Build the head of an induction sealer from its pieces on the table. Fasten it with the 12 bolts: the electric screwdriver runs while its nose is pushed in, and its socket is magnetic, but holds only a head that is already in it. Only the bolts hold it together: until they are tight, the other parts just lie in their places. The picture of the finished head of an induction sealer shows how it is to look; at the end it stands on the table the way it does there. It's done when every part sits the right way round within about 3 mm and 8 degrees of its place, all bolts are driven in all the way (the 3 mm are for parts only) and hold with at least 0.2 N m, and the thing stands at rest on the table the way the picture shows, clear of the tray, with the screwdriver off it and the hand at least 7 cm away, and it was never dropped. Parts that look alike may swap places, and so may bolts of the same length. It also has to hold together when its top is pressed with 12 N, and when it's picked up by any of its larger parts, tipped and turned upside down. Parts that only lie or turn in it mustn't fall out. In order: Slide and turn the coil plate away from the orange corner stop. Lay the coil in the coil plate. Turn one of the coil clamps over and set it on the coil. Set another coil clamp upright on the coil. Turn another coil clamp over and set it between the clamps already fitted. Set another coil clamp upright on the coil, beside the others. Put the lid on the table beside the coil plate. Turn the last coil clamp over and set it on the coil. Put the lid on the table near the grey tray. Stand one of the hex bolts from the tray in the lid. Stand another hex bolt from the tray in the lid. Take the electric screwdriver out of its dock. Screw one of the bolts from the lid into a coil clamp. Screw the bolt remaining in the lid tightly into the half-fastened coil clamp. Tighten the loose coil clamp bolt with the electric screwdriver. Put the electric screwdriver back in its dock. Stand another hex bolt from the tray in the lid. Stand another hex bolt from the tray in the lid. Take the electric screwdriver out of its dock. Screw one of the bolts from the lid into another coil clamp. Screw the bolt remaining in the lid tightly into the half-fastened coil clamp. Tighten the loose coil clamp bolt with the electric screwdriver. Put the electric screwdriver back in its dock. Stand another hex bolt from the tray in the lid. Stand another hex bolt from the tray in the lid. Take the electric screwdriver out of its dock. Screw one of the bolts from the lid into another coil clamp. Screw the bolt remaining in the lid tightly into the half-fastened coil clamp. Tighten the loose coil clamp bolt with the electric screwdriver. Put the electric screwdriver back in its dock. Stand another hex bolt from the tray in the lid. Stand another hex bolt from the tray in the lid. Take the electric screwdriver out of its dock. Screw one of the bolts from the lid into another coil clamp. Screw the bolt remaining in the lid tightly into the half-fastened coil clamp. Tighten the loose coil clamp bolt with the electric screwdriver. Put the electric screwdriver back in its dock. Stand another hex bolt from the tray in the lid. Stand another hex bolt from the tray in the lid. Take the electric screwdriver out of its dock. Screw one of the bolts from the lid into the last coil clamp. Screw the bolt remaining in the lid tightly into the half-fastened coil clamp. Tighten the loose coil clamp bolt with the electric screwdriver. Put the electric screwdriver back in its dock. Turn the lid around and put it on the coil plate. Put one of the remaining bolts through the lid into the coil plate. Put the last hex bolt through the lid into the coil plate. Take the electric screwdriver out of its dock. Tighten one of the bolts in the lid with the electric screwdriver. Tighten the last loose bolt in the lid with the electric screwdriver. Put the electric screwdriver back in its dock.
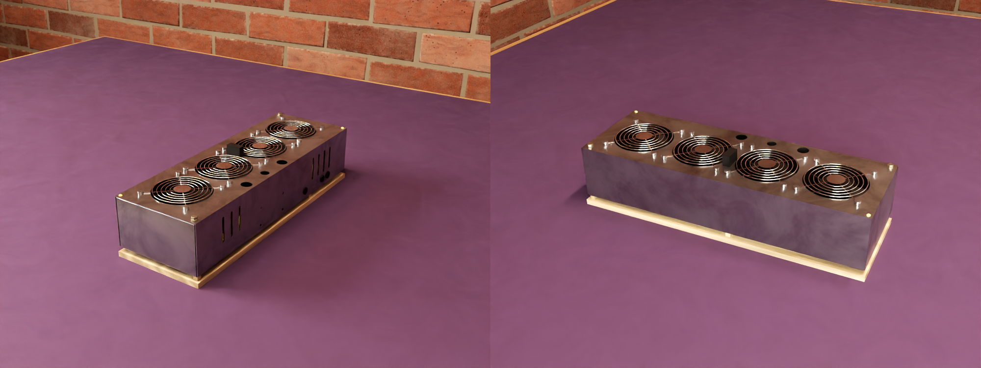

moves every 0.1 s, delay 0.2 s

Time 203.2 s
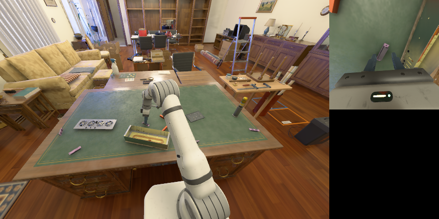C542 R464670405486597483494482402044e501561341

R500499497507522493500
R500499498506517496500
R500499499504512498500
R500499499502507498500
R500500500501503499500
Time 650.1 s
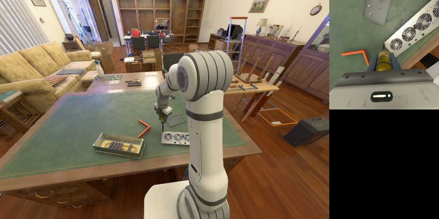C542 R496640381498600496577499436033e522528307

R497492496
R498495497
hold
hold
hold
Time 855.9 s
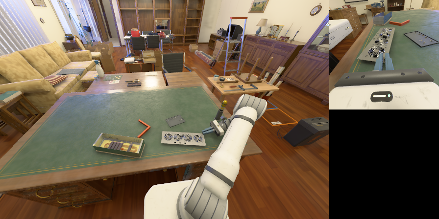C542 R574669371407532484482497598007e592579340

hold
R501501500
R500502500
R500502500
R500501500
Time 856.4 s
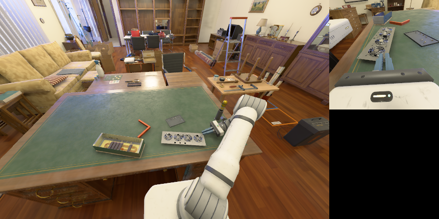C542 R574670371407532484482497598007e592579340

R500501500
R500501500
hold
hold
hold
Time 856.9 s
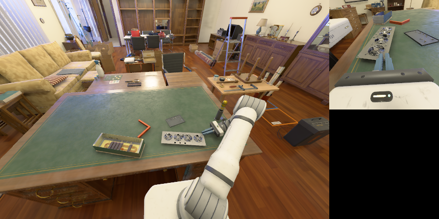C542 R574671371407532484482497598007e592580340

hold
hold
hold
R500500500500500500507
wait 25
R501499500
R502497500
R502495500502499500500
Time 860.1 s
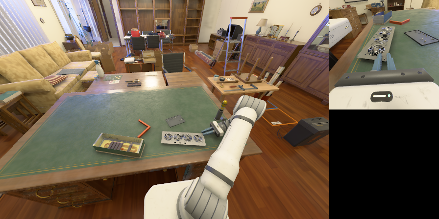C542 R574671371407532484482497598014e592580340

R498492500505496499500
R492491500508492498500
R484490500514488497500
R479490501518485497510
R476492501521482497500
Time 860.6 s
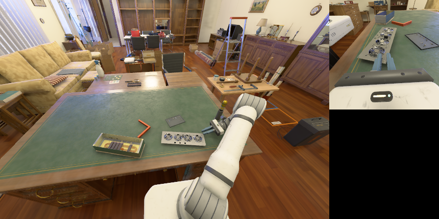C542 R573668371409536479473488596014e588575340

R476495503523480497500
R478496505523479497500
R480497506523479497500
R482499509523478498500
R484500511522478498500
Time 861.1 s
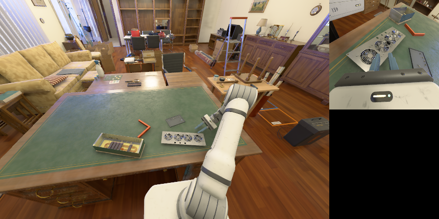C542 R561665374422552467442456568024e573564342

R486500512521478499500
R487500512521477500500
R487500513521476500500
R487501514521476500500
R488501515520476500500
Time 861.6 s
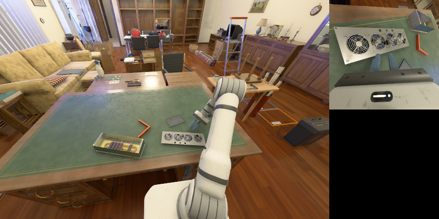C542 R553665381438569462422439515024e561559343

R490501516519476500500
R489501516518475500500
R488501516517474500500
R489501517517474501500
R491502518517474501500
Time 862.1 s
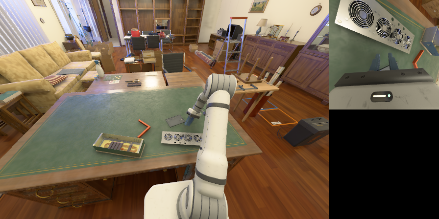C542 R546666391456582464429444458024e551556343

R491502519516473500500
R491502521516473500500
R491502522515473500500
R493503522514472500500
R494504524514472499500
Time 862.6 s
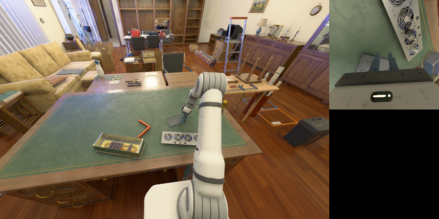C542 R540666402470591472459461418024e545555343

R495506526514472499500
R497506528514472498500
R499507530513473498500
R500508529511476498500
R500508525509480498500
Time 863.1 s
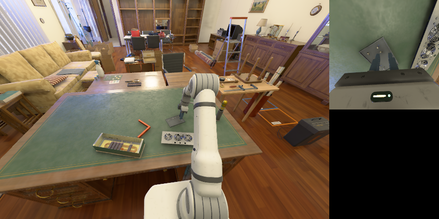C542 R535668417485598486513488402024e538558346

R501506518507486498500
R501503511505492498500
R501501505
hold
hold
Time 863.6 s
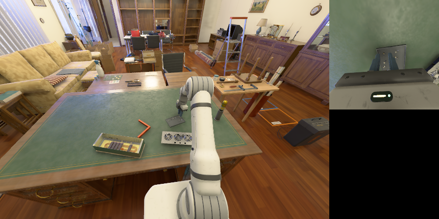C542 R534671427491599495540499408024e537561349

hold
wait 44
R500500500500500500497
R501501500
R501503499500501500500
R501505499500503500497
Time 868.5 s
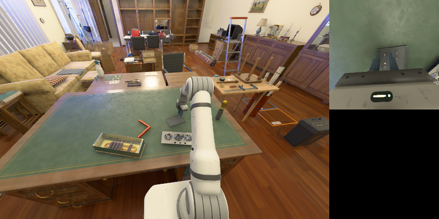C542 R534671427491600495540499408021e537561349

R501506500500504501500
R501507500500503501497
R501507499500502500500
R500507499500501500497
R500506499
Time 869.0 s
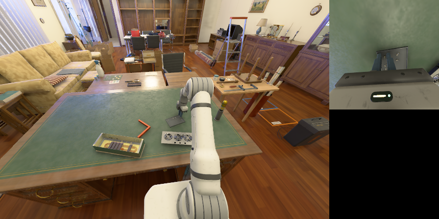C542 R535674427490599496535500406015e538563350

R500504500
R500503500
hold
R500503500500500500497
hold
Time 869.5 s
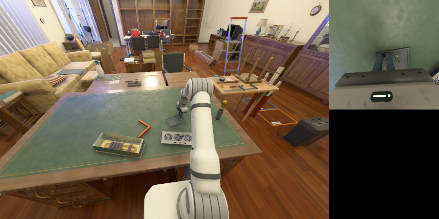C542 R535676427490599496535500406011e538564351

R500503498499500500497
hold
R500504499
hold
R500500500
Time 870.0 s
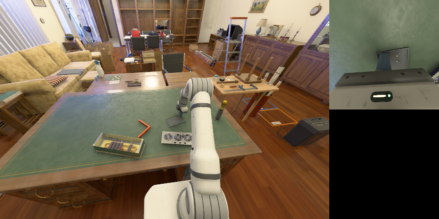C542 R535676427490599496535500406000e538563351

hold
hold
hold
hold
hold
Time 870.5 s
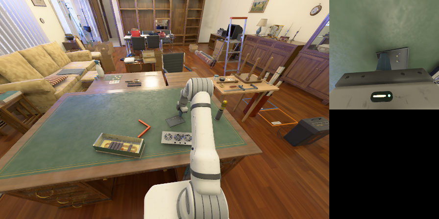C542 R535675427490599496535499406000e538563350

hold
R500500500500500500510
hold
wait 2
R500500500
hold
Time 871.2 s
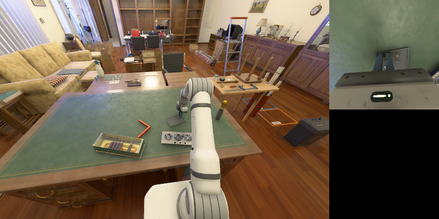C542 R535676427490599496535499406010e538563350

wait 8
R500498500
R500495500
R500491500
R500489500500498500500
R500490500500497500513
R499495500501496500500
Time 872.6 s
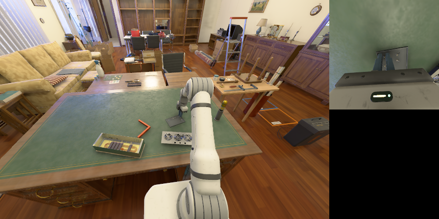C542 R535674427490599496535499406010e538563350

R499498500
R499499499500499500500
hold
R500500500
hold
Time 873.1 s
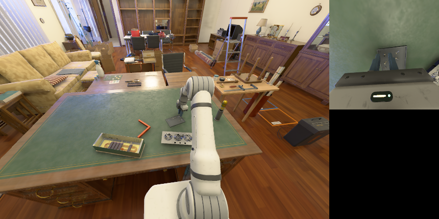C542 R534671427490599496539500408023e538561349

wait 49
R500500500500500500497
R500501500500501500500
R500503500500502500500
R500506500500503500497
R500507499500504500500
R500508499500504500497
R500508500
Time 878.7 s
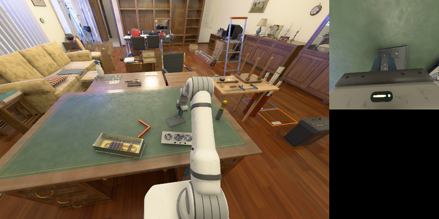C542 R535673427490599496536500407017e538562349

R500506500500501500496
R500503500
R500501500
hold
hold
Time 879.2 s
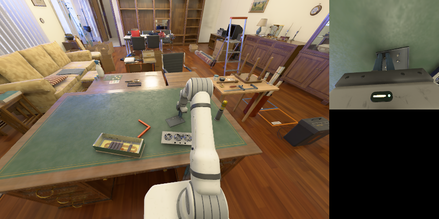C542 R535676427490599496533500406010e538564351

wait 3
R500501500
hold
R500502500
hold
R500502499
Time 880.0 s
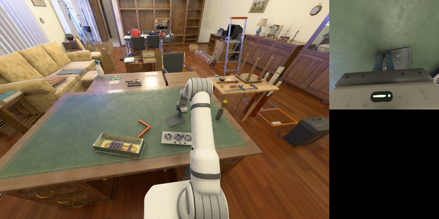C542 R535677427490599496533500406010e538564351

hold
R500500500
hold
hold
hold
hold
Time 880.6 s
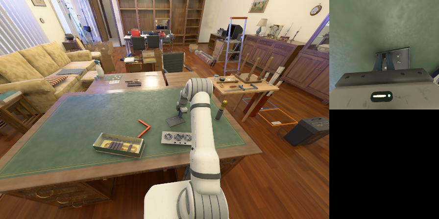C542 R535677427490599496533500406010e538564351

hold
hold
R500500499500500500497
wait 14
R500498500
R500495500
R499491499499503500500
R498490497497507501500
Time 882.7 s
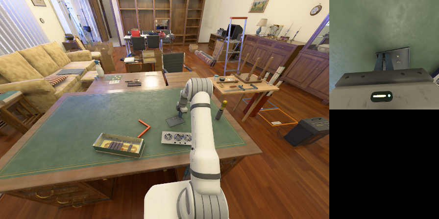C542 R535676427490599496533500406007e538563350

R496490494495513502500
R494492491493519503500
R492495489491524503500
R491498487488527504500
R491499486486529503500
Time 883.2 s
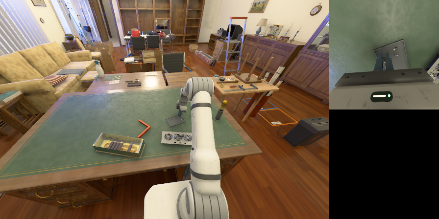C542 R533672424485598491510492401007e538562350

R491498486486529503500
R490498486485528502500
R490498486484528502500
R489499487483528501500
R490498486482527500500
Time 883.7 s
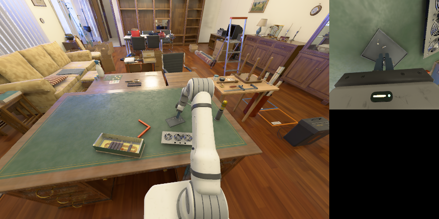C542 R530672418473594478465469412007e539564351

R490498486481526500500
R490497486480526499500
R489497486479525499500
R489497486479524498500
R489497486478523498500
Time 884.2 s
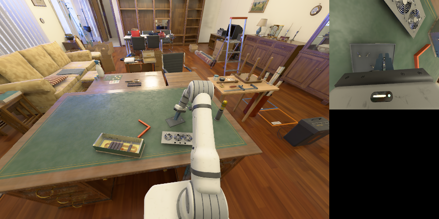C542 R526672409458584465429446455007e541568353

R490497486476523497500
R491497487475521497500
R490497487475520496500
R490497487474519496500
R490496487473517496500
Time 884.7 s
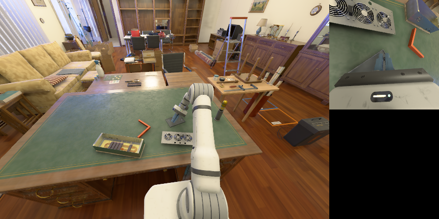C542 R521671400444568453419443514007e543573356

R491496487472516495500
R490496487471515495500
R491496487473513495500
R493497489476510496500
R494497492481507497500
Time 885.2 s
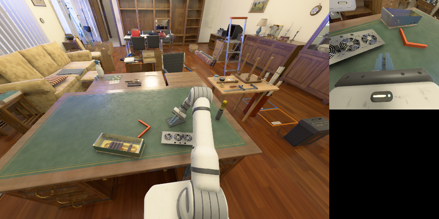C542 R516668392432547443427471562007e544580359

R496498495487504498500
R497499497493502499500
hold
hold
hold
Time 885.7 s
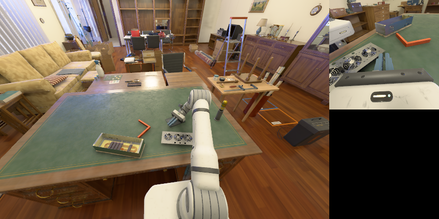C542 R513667388427532439435497576007e545584361

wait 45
R499499498
R496500496
R490501492
R485502488
R483501485
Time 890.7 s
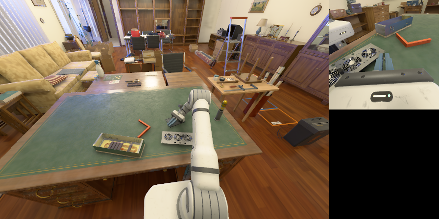C542 R512667387427532439435496576007e544583360

R484501484
R485502485
R488502488
R492502492
R495502496
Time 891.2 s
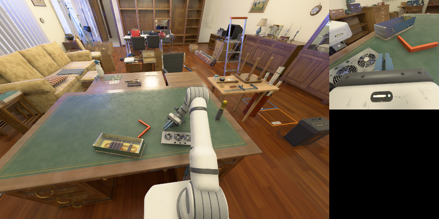C542 R503668379427532439435496576007e540579359

R498501498
hold
hold
hold
hold
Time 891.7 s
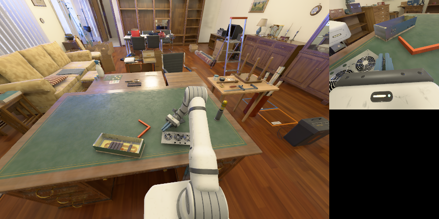C542 R501669377427532439435496576007e538578359

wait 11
R500500500
R500501501
R500502501
hold
R499501500
R499502500
R500502500
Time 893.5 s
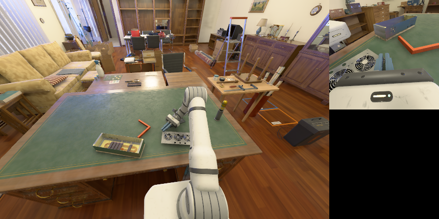C542 R501669377427532439435496576007e538579359

R500500500
hold
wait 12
R500500501
hold
R500501500
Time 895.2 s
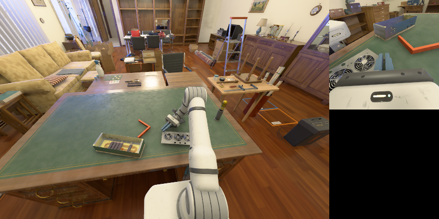C542 R501670377427532439435496576007e538579359

hold
R499501499
hold
hold
R500501499
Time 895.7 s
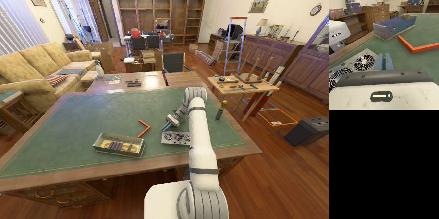C542 R501670377427532439435496576007e538579359

hold
R501500499
hold
R501501500
R501501500
